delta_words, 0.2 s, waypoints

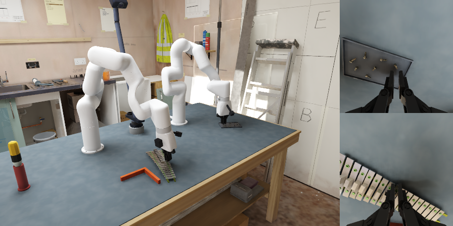R -22 569 1036, 10 99 11, 70 1 -72, 6. L 370 570 1537, 3 100 2, -93 3 -36, 10. Camera 613, -1 31 95, 100 2 0

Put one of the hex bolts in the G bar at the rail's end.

R left 1 down 1 away 1 close 6 L right 0 open 1
